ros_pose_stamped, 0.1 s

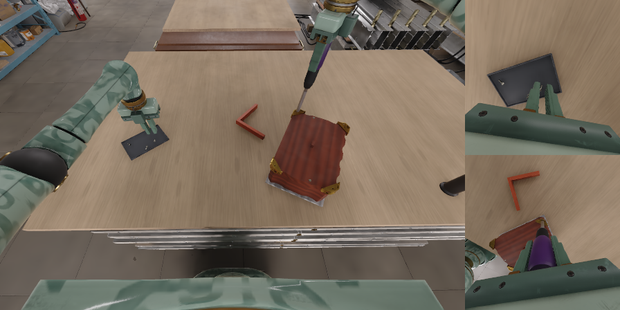R 642 -227 271, 0 0 -100, 79 -61 0, 34. L 604 294 45, 0 0 -100, 14 -99 0, 12. Base. Head 0 56. Camera 164 0 537, 56 0 -83, 0 -100 0
right_pose: {position: {x: 0.6423, y: -0.2265, z: 0.2709}, orientation: {x: 0.897, y: 0.443, z: -0.001, w: 0.002}}
right_gripper: {position: 0.0341}
left_pose: {position: {x: 0.6038, y: 0.2938, z: 0.0451}, orientation: {x: 0.998, y: 0.071, z: 0.000, w: 0.001}}
left_gripper: {position: 0.0121}
base: {forward: 0.0000, left: 0.0000, turn_left: 0.000}
head: {pan: 0.001, tilt: 0.978}

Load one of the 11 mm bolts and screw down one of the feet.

right_pose: {position: {x: 0.6418, y: -0.2264, z: 0.2663}, orientation: {x: 0.896, y: 0.443, z: -0.001, w: 0.001}}
right_gripper: {position: 0.0244}
left_pose: {position: {x: 0.6036, y: 0.2939, z: 0.0451}, orientation: {x: 0.997, y: 0.071, z: 0.001, w: 0.002}}
base: {forward: 0.0000, left: 0.0001, turn_left: 0.000}
head: {pan: 0.003, tilt: 0.976}
